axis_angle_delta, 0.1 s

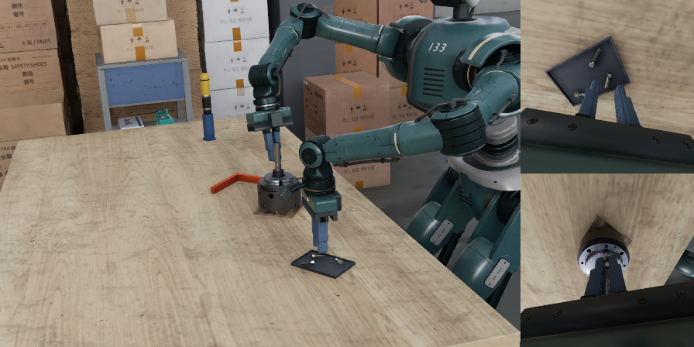R 477 -129 130, -5 20 -98, -97 -23 0, 7. L 475 229 35, 0 0 -100, -4 -100 0, 24. Base. Camera 886 1498 660, -21 -92 -32, -97 24 -6

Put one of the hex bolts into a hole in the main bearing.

right rotation: 0.80 -0.55 -0.24 0.1; gripper: 0.0
left position: 0.0 0.0 0.1; rotation: -0.60 -0.10 -0.79 0.3; gripper: 2.0
base: 0.0 0.0 0.0
